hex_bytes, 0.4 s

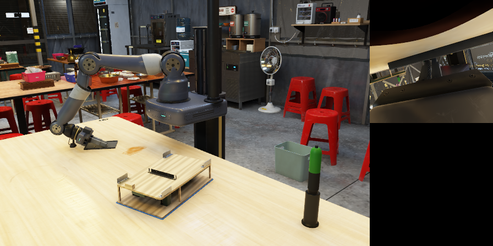R -400 554 1521, 91 42 2, -2 0 100, 6. Base. Camera 1332, -1 29 96, 100 3 0

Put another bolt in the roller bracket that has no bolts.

6FF7757F5810852757FFF800800800
